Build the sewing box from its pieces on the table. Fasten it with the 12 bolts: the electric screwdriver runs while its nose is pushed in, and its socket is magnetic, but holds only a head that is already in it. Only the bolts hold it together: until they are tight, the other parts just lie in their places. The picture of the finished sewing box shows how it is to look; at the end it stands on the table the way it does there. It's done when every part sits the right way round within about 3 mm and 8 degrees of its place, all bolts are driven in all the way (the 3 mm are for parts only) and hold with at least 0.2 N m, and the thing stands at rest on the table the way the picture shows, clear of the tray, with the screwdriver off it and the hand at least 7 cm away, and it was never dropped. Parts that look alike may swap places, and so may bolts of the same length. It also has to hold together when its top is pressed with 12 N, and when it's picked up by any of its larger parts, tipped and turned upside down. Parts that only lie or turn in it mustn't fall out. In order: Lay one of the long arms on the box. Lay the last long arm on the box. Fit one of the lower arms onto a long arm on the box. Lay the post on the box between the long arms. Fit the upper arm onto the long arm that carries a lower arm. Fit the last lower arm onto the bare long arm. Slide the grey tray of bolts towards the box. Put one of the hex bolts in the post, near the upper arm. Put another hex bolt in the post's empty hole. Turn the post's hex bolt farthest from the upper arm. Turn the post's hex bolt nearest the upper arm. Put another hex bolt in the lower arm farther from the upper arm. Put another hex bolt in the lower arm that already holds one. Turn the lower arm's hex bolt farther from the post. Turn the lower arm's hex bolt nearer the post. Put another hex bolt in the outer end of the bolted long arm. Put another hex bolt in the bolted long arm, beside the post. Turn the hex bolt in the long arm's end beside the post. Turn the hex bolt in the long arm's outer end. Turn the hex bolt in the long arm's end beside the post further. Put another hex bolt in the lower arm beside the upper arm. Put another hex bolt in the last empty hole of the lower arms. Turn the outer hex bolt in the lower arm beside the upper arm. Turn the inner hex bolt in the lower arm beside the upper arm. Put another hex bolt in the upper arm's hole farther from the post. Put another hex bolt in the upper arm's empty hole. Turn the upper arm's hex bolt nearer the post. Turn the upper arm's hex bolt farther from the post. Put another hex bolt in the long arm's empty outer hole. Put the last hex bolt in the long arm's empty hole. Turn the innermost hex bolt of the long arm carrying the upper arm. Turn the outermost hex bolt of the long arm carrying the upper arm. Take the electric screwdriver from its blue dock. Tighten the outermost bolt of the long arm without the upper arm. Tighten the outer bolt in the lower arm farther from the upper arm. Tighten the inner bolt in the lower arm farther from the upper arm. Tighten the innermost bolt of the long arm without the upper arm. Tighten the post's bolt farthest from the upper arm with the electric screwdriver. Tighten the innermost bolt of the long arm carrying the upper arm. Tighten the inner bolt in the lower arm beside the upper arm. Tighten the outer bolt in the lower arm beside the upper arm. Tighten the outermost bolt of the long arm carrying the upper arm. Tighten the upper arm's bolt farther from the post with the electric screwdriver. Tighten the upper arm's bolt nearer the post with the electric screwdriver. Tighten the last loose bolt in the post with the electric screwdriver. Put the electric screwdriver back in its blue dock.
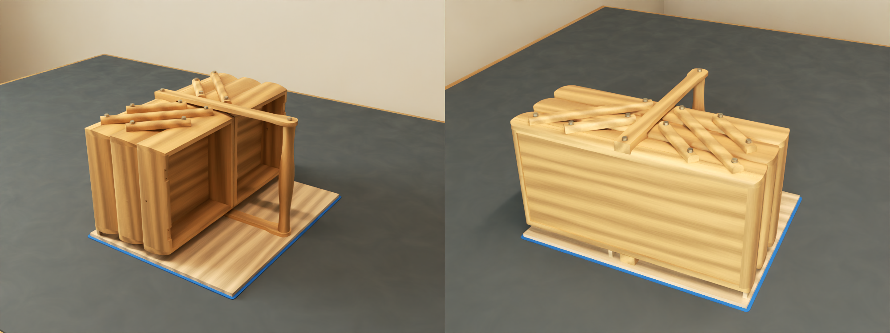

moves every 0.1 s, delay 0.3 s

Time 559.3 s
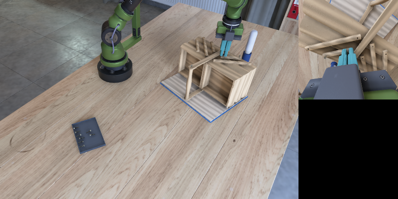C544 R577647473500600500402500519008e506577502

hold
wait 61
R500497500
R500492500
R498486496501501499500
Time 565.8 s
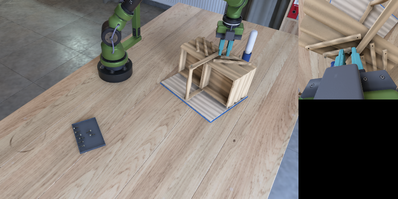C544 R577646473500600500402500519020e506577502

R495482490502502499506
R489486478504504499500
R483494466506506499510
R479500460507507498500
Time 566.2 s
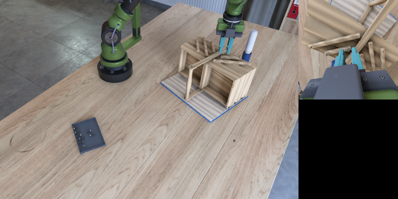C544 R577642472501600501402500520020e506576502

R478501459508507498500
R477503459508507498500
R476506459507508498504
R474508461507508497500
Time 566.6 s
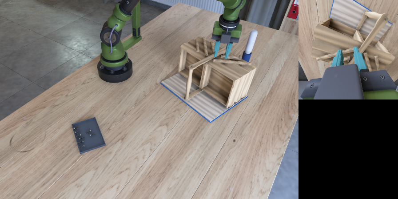C544 R569640458503599510404501529030e503574495

R472509462507507497500
R471511464507507497500
R471513467507507497500
R470514469507508497500
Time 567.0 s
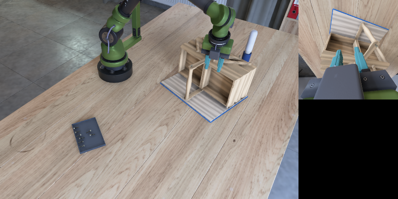C544 R559642440509598520408500539034e501575486

R468514470507508496500
R466514472506507496500
R465514473506507496500
R463515475506508496500
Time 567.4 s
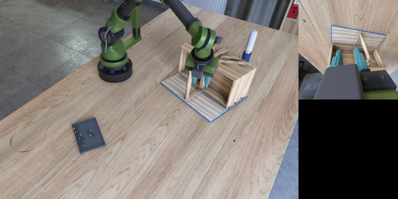C544 R546648426516594529413500549034e498576476

R461514477507508496500e491507479
R460513478506507495500
R460513479506507495500
R460513481506508495500
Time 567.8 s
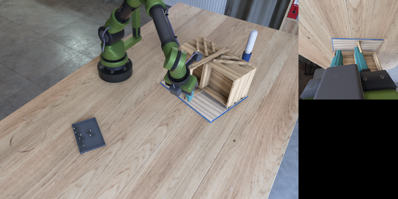C544 R531654415526590535419500559034e494578467

R460512482506508495500
R459512484506507495500
R459513486506507495500
R458514489506508494500
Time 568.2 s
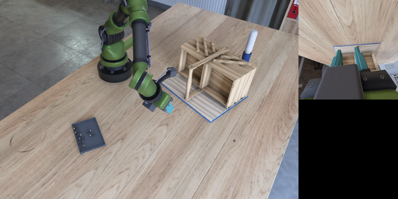C544 R513659406537584540426501568034e489582457

R457513491505508494500
R457513493505508494500
R457514495505508494500
R456515497505508493500
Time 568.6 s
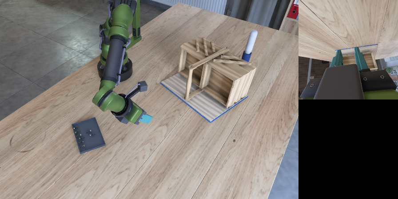C544 R495665401549576542435500576034e480587447

R455514498505508493500
R455514501504508493500
R456514504504508493500e471517488
R456515506504507494500e477523487
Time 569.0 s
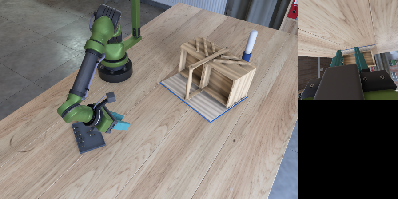C544 R477671399561568541444500583034e468592439

R457516505504507494500e480527486
R463515505504507494500e482527488
R472514505503506495500e486524491
R483513504
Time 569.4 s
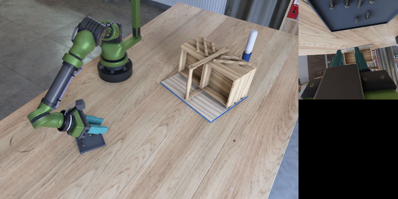C544 R458677400572559537454500589034e455600433

R493511501
R499507500500500500500
hold
hold
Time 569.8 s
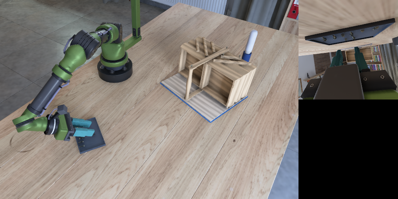C544 R447683402578553534460500592034e449610429

hold
hold
hold
hold
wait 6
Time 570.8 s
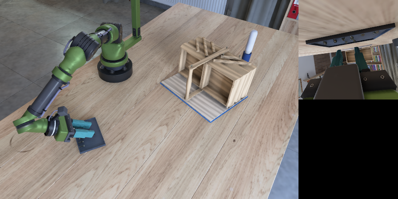C544 R447684402578553534460500592034e448611429

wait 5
R500500500500500500478
hold
R500502499
R500503499
R500504500
R500504501
R500504500
R500504500
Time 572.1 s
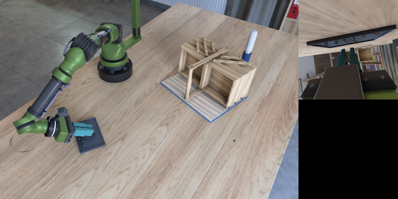C544 R447685401578553534460500592012e448612429

R500504500
R500503500
R500503500
R500504500
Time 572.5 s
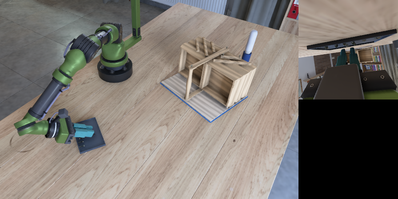C544 R447687402578553534460500592012e448613428

R501503500
R501502500
R500502500
R499502500
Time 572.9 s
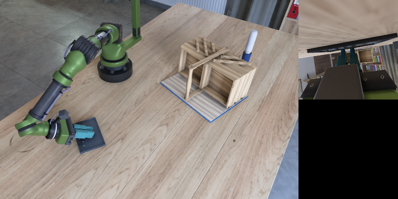C544 R447688402578553534460500592012e448614428

R499502500
hold
hold
R500501500500500500488
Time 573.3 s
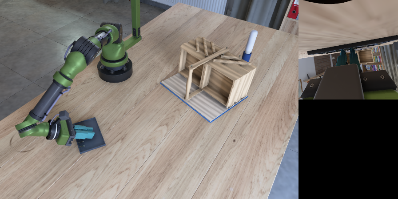C544 R447689402578553534460500592012e448614428

hold
hold
hold
hold
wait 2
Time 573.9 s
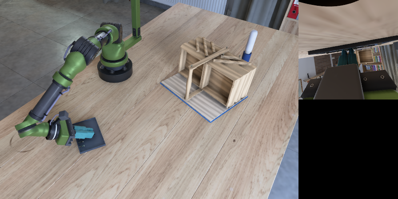C544 R447689401578553534460500592006e448615428

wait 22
R500500501
R500496501
R502491500
R507483497499499501500
R513477495498497503500e518483504
R524477491497494506500
R534481488496492508500
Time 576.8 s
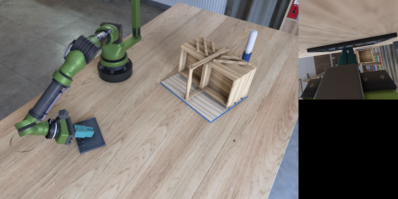C544 R447687402578553534460500592006e448613428

R539484487495491510500
R540485488494491510500
R542484490493490509500
R544483492493491509500
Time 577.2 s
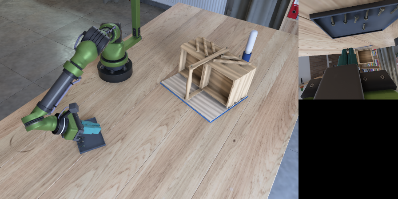C544 R457678398570561537453500588006e459606430

R544484494494491509500
R544485496494491508500e536493517
R544485498493491507500
R545485499492491508500
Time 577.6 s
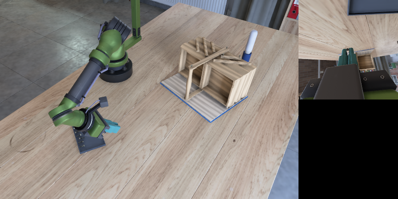C544 R475671394555574539441501581006e476600436

R544485500492491508500
R544486502492491507500
R543486505492492506500
R543486507492492506500
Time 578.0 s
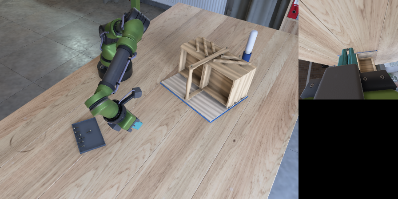C544 R494665393540583538431501572006e491597444

R543485510492492506500
R543484512492491506500e522498525
R542484513492491506500
R541484514492492506500
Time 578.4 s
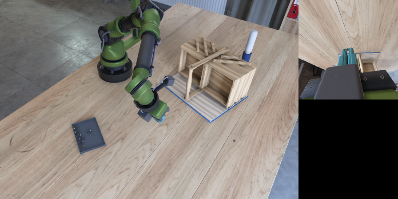C544 R512659395527591532422501563006e501594453

R540484515492492505500
R540485517491492504500
R540485518491492504500
R539485519491492504500
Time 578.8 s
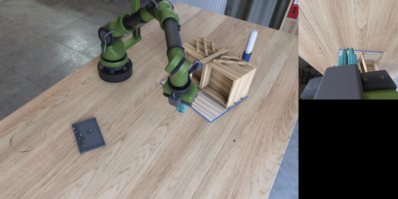C544 R530652400515596523415500552006e510593464

R539486521491492504500
R540487524491492504500e513505522
R539488525491492503500
R538490527491492503500
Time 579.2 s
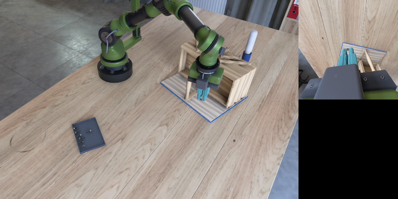C544 R547645408506599511409501541006e515592474

R535492528491492503500
R533494530491492503500
R533496532491492502500
R534498534491492501500
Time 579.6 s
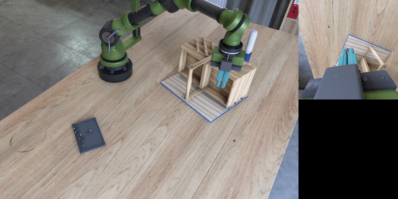C544 R564640418500600498405501530006e520594483

R533499536490492501500e509510528
R531500537490492501500
R530500538490492500500
R529499537491492500500
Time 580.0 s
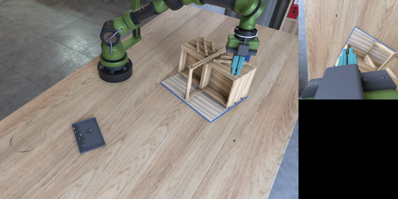C544 R579638432498599484402501519006e524596493

R528498538491492500500
R526499536491493499500
R521500531492494499500
R516503524494495500500
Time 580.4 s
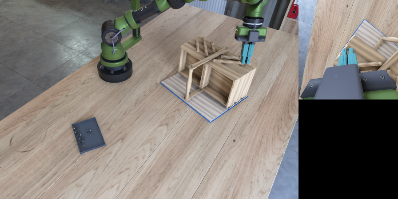C544 R591638448499595470400502507006e526600504

R509506514497497500500
R503507505
R500505500
hold
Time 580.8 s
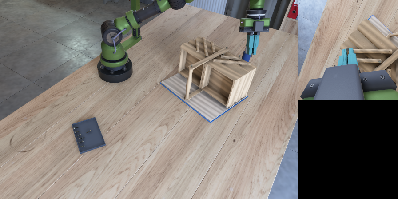C544 R601638461503591459400502497006e528604511

hold
hold
hold
hold
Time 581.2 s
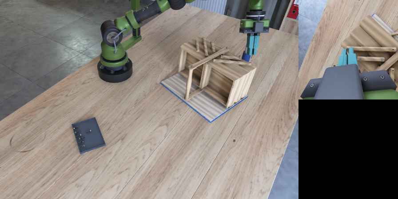C544 R601640463504591458400502496006e528604513

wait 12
R500502500
R500505501
R500507501
R500508500
R500507500
R500506500
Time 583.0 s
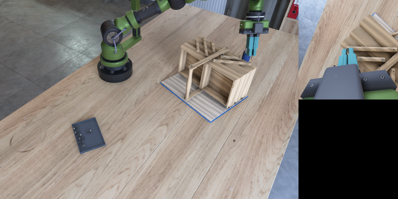C544 R601642463504591458400502496006e528605513

R500504501
R500503500
R500502500
hold
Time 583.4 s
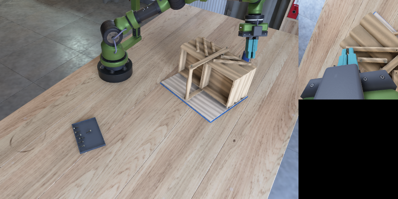C544 R601644463504591458400502497006e528605515

hold
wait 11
R500501500500498500500
R499501500500496500500
R499501500500496500500e498500506
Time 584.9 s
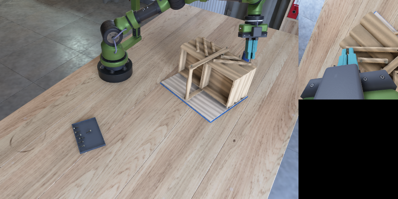C544 R601645463504591458400502496006e528605515

hold
R500502499
hold
R500502500
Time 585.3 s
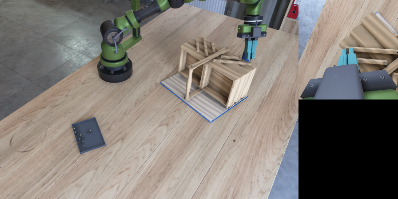C544 R601646463505591459400502492006e527605517

R500502501
hold
hold
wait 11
R500501501
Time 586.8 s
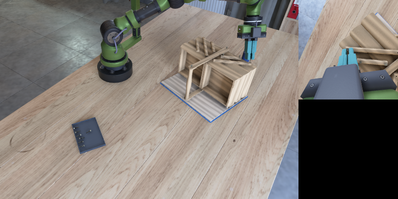C544 R601646463506591458400502492006e527605517

R500500500
R500499500
R500498500
hold
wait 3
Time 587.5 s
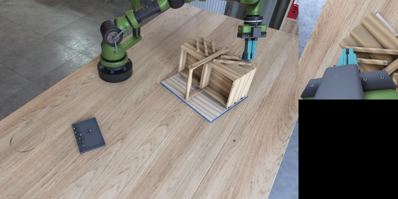C544 R601645463505591459400502492006e527605517

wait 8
R500500500502500500500
R501499500504499500500
R501499500504499500500
R500501500
R500502500
R500502500
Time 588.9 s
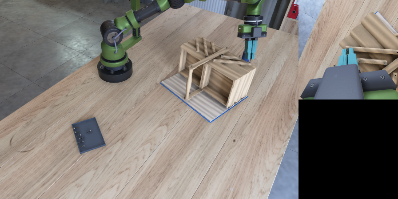C544 R601645463506592461400503492006e527605516

R500502500
R500502500
hold
hold
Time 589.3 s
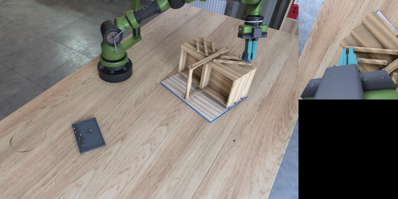C544 R601646463506593463400503491006e527604515

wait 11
R500500500
R500498500
R500495500
R500492500
R499490500
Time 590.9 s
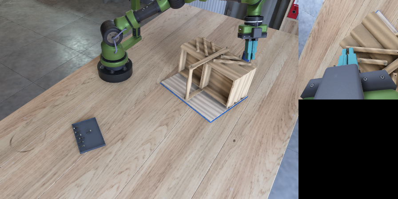C544 R601646463506593463400503491006e527604515

R499490500
R500492500
R500495500
R500497499
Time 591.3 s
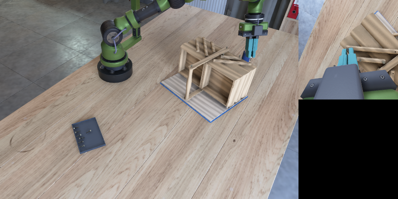C544 R601643463506593463400503491006e527604514

R500498499
hold
hold
hold
